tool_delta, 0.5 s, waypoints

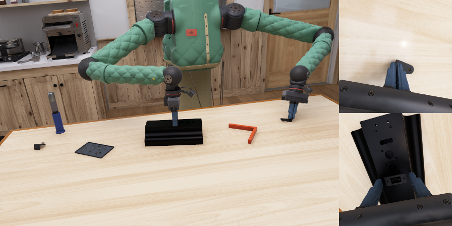R -16 551 1192, -1 100 0, -5 0 -100, 62. L 551 613 1275, -23 91 -34, -97 -24 2, 3. Base. Camera 635, -3 39 92, 100 8 0

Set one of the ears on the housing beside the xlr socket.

R502500488500501500494 L504504491500500500498
